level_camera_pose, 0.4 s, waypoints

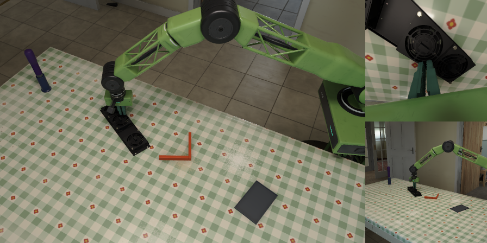R -266 1062 894, 0 100 6, -100 0 2, 6. Base. Camera 1084, 0 78 63, 100 0 0
R434765474500600506400500502006 B500500500

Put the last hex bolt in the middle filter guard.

R432766474503600504423500564000
